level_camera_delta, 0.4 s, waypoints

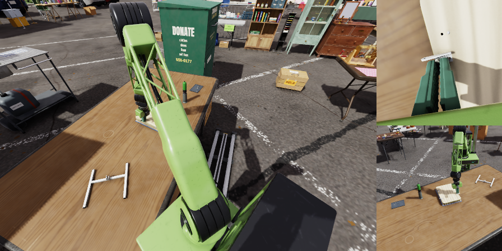R -344 753 804, -20 98 5, 49 5 87, 6. Base. Camera 790, 0 71 71, 100 0 0

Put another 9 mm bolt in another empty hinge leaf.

R499500500500500500515
